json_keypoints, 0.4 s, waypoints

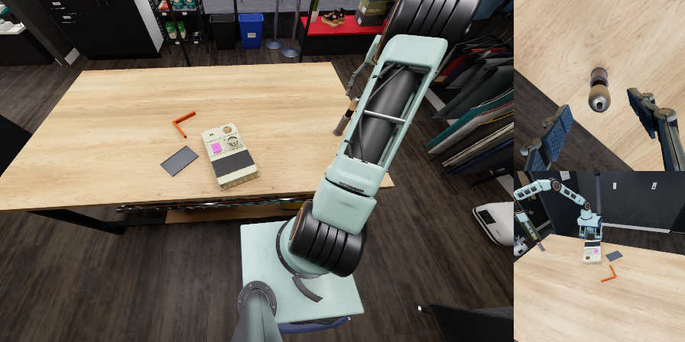R 559 -344 989, 0 0 -100, 52 85 0, 80. Base. Camera -14 129 1427, 50 -5 -87, -9 -100 0
{"arm": {"points": [559.1, -343.6, 1108.6, 533.3, -386.1, 988.5, 585.4, -301.0, 988.7]}, "base": [0.0, 0.0, 0.000]}

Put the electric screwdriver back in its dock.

{"arm": {"points": [559.3, -344.2, 1116.6, 533.2, -386.3, 996.4, 585.6, -300.8, 996.9]}, "base": [0.0, -0.1, 0.000]}
